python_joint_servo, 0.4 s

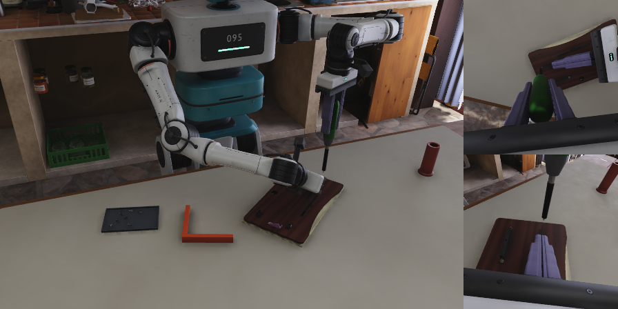R joints 49 -1 -50 55 -91 83 -84, 425 143 47, -41 71 -58, 87 50 0, 0. L joints 98 49 -87 117 -81 96 89, 396 191 207, 0 0 -100, 35 -94 0, 32. Torso joints 336. Base. Camera 1269 -531 774, -77 37 -52, 42 91 2
right.servo_j([0.851, -0.015, -0.868, 0.960, -1.588, 1.452, -1.459])
right.gripper.move(0.000)
left.servo_j([1.711, 0.850, -1.515, 2.033, -1.415, 1.676, 1.546])
left.gripper.move(0.032)
torso.move(0.336)
base.move(0.000, 0.000, 0.000)

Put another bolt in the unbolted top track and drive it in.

right.servo_j([0.848, -0.019, -0.871, 0.939, -1.590, 1.447, -1.477])
right.gripper.move(0.005)
left.servo_j([1.679, 0.843, -1.531, 2.042, -1.451, 1.647, 1.557])
left.gripper.move(0.000)
